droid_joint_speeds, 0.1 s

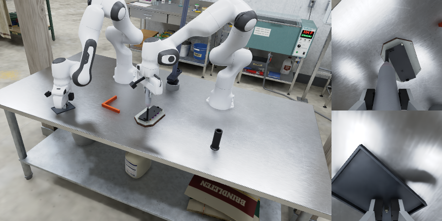R joints 14 34 -22 130 34 22 -147, 563 -477 17, 1 -1 -100, -94 -34 -1, 11. L joints -25 22 64 125 -27 48 21, 498 26 207, 1 0 -100, -57 -82 0, 32. Camera 1554 472 842, -80 -26 -54, -36 93 8

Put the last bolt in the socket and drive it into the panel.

[0.09, -0.11, -0.08, 0.06, -0.08, 0.05, 0.08, 0.86, 0.01, 0.00, 0.00, 0.00, 0.00, 0.00, 0.00, 1.00]
